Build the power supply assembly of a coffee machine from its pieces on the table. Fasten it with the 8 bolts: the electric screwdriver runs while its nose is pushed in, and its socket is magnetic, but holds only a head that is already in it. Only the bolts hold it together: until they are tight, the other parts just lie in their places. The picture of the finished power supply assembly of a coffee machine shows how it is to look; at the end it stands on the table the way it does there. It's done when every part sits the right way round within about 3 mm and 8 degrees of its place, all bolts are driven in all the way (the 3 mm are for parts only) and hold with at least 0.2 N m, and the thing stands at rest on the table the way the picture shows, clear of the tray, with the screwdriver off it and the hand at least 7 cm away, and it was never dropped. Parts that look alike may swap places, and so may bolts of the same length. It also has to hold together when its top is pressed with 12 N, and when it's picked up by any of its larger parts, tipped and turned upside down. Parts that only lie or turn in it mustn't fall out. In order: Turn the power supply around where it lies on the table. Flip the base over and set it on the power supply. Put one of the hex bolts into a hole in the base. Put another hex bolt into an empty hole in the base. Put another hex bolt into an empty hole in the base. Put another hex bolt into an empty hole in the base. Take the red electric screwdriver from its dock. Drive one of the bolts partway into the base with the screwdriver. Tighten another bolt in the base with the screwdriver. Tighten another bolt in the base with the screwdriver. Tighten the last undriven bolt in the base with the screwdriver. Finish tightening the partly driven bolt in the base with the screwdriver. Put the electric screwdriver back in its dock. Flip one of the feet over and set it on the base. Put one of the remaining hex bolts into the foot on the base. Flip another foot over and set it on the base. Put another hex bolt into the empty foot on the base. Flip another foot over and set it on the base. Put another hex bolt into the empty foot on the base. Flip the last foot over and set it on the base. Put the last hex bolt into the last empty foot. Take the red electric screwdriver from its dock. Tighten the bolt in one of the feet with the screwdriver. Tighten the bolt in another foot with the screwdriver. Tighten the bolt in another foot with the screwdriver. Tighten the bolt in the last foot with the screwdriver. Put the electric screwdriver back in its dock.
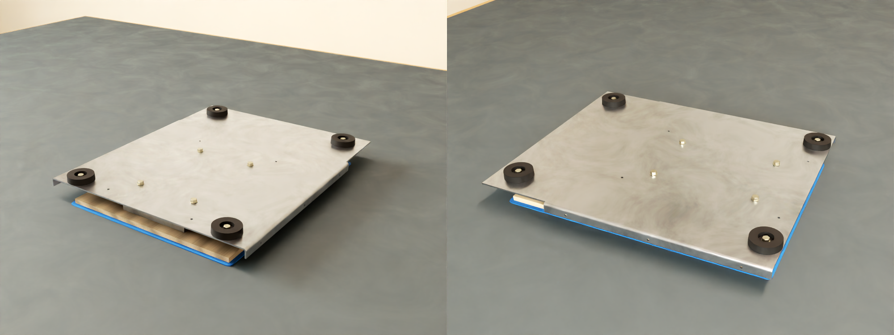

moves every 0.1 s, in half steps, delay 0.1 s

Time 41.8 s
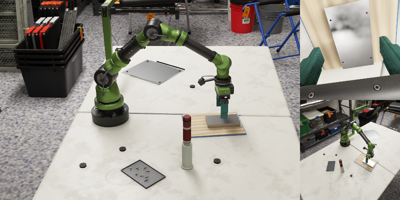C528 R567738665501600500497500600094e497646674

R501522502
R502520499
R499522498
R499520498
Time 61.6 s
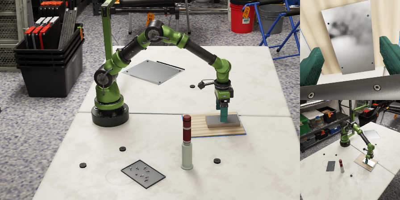C528 R566743665501600501497500600094e498648673

R500506500
hold
hold
hold
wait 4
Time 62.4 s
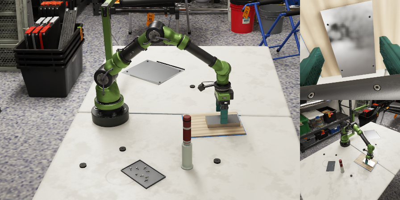C528 R566745665501600501496500600094e499648673

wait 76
R500494500
R501482502
R501470502
R501464502
R501474502
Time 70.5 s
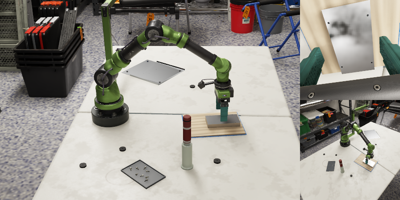C528 R566741665501600501496500600094e498647674

R503500503
R502518501
R499520498
R498518499
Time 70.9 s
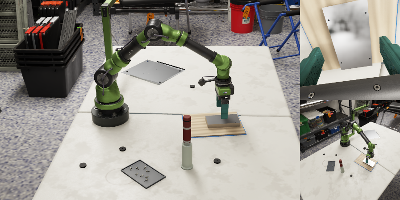C528 R567740665501600500496500600094e498647674

R498520499
R499520498
hold
R500502500
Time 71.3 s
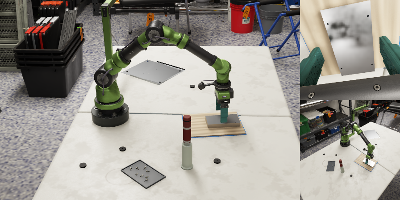C528 R567744665501600501496499600094e499648673

hold
hold
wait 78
R500492500
R498480501
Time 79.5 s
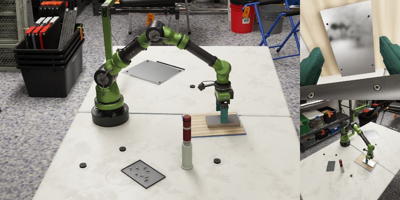C528 R566744665501600501496499600094e499648673

R498470501
R500466500
R500484500
R501510502
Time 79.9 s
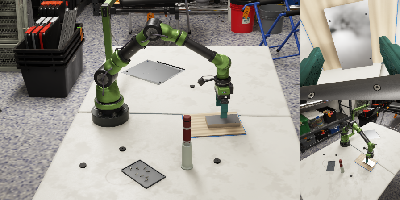C528 R566738665501600500496500600094e497646674

R500522500
R499522498
R499522498
R499522498
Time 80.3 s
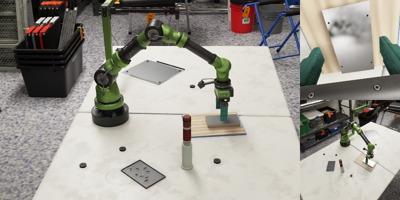C528 R566742665501600501496499600094e498647674

R499514498
R500506500
hold
hold
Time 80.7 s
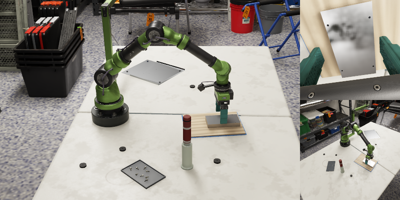C528 R566745665501600501496500600094e499648673

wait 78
R500498500
R500490500
R500480500
R498470501
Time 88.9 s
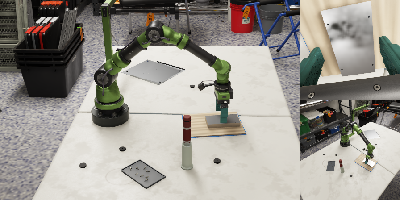C528 R566743665501600501496500600094e499648673

R499466502
R501484502
R503510503
R502520501
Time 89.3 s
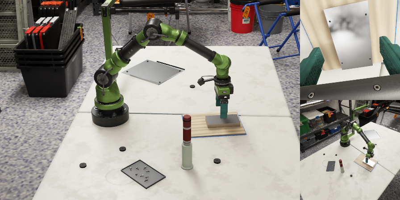C528 R566739665501600500496500600094e497646674

R499520498
R499520498
R499522498
R498516501
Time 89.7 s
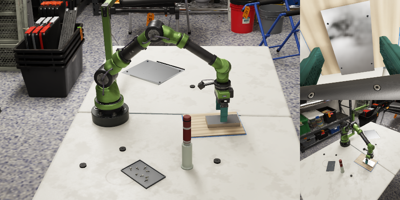C528 R566743665501600501496500600094e499648674

R498506501
hold
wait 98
R500502500
R500506500
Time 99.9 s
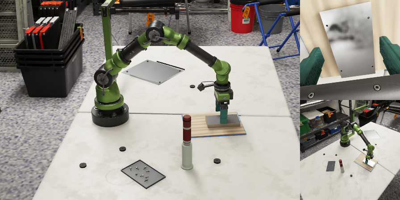C528 R566745665501600501496500600094e499648674

R501514502
R501520502
R499522502
R497522503499500502500
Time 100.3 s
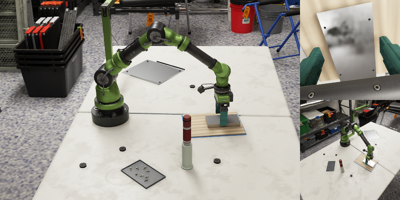C528 R566748665501600500496500600094e500649673

R499518502
R500510500
hold
hold
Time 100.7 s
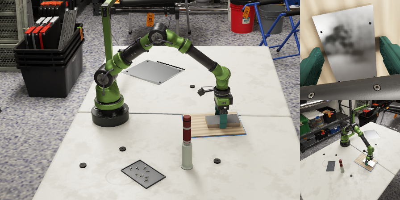C528 R566751666500600500496500600094e502651674

R500500500500500500460
R500500500500500500460
R500500500500500500460
hold
R500500500500500500460
R499500498500500500490
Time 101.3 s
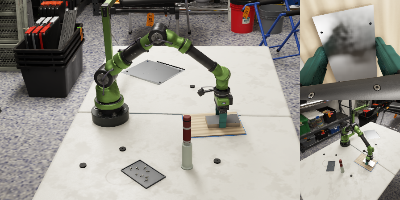C528 R566752666500600500496500600075e502651674

R499500498500500500490
R499500498500500500490
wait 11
R499498498
R499490498
R499482498
R499474498500494500500e488488493
R501468504500486500500
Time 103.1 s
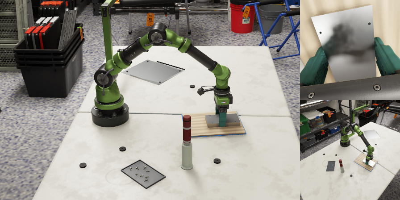C528 R565750666499600500495500600075e501651674

R503478510500476500500
R499490511500470500500
R497494511500466500500
R499494513502464499500
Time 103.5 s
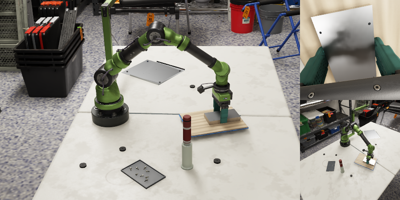C528 R565747667500600500476500597075e500649673

R497496511500464500500
R496496507500466500500
R494494510500466500500
R494496508500466500500
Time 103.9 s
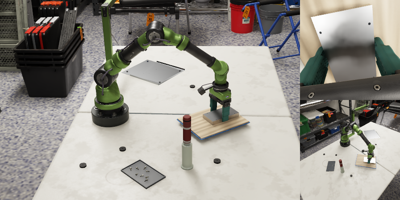C528 R565747670500600500450500587075e499649672

R494496510500464500500
R494496508501464502500
R492494508501466502500
R490496507500466500500
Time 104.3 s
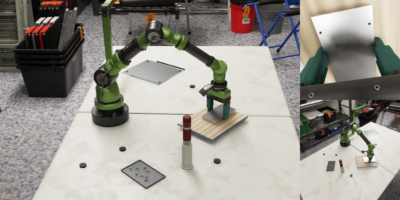C528 R563747672500600500428499569075e498648671

R491496507500466500500
R491496505500466500500
R491494505500464500500
R491496505500464500500
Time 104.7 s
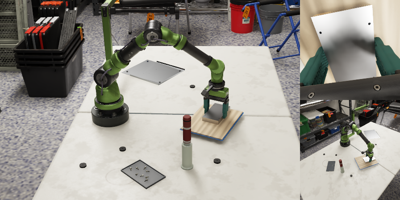C528 R561747673500600501412500547075e497647670

R491496505500466500500
R490496503500466500500
R490496501500464500500
R488496503500464500500
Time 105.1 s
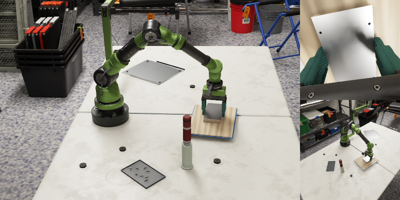C528 R559747674500600501402500521075e495646668

R490494503500466500500
R488494501500466500500
R487496499498466501500
R489496499498464501500
